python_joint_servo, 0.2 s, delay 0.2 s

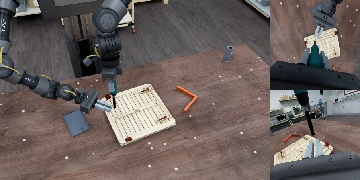R joints 55 23 -123 87 42 -11 -119, 528 17 155, 57 80 -20, 82 -58 0, 9. L joints 111 -1 -127 87 -54 23 -117, 544 41 317, 0 0 -100, -90 43 0, 34. Torso joints 868. Base. Camera 1189 -86 1007, -63 22 -74, 32 95 1
right.servo_j([0.959, 0.393, -2.152, 1.515, 0.742, -0.185, -2.070])
right.gripper.move(0.009)
left.servo_j([1.940, -0.026, -2.213, 1.519, -0.939, 0.402, -2.034])
left.gripper.move(0.034)
torso.move(0.868)
base.move(0.000, 0.000, 0.000)

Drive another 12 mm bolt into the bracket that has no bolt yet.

right.servo_j([1.024, 0.469, -2.162, 1.653, 0.616, -0.378, -2.281])
left.servo_j([1.883, -0.015, -2.228, 1.387, -0.968, 0.424, -1.922])
left.gripper.move(0.000)
